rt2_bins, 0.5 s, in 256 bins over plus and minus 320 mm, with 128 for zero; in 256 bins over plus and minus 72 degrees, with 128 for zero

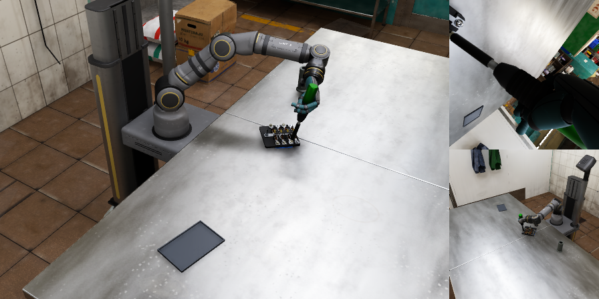R 535 16 160, -40 -89 -23, 90 -32 -31, 0, tips 12 51 97, 18 43 99, 4 28 99. Base. Camera 994 -1151 949, -41 68 -61, 85 53 1

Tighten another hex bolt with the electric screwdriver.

0 128 128 128 128 128 128 255 128 128 128 128 128 128 128 128 128 128 128 128
